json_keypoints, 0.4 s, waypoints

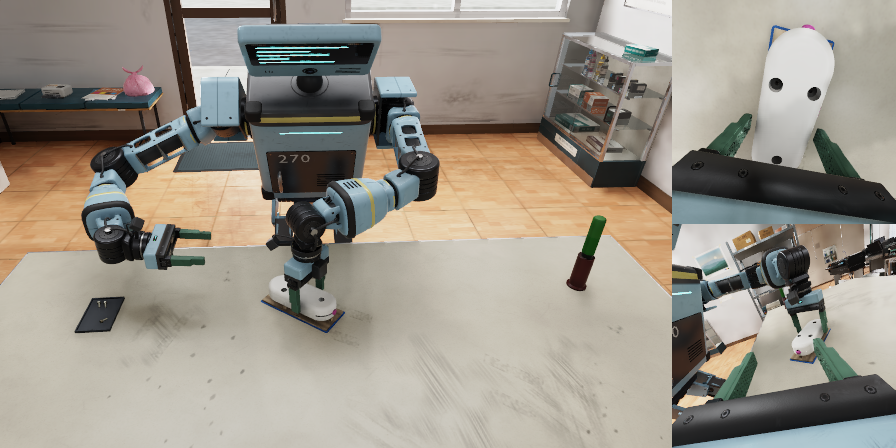R 475 -265 140, 1 100 -8, 99 -2 -12, 79. L 551 -18 45, 0 0 -100, -80 59 0, 86. Camera 1402 -4 785, -84 5 -54, 6 100 0
{"right": {"points": [474.2, -384.5, 149.6, 426.4, -263.9, 146.5, 524.2, -265.7, 134.4]}, "left": {"points": [552.0, -17.6, 165.5, 508.7, 13.9, 45.6, 594.3, -49.2, 45.3]}}

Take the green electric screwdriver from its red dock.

{"right": {"points": [491.7, -417.3, 161.8, 471.9, -300.2, 132.4, 514.5, -308.1, 111.7]}, "left": {"points": [550.3, -5.7, 210.1, 505.8, 23.7, 90.2, 594.1, -35.5, 90.1]}}
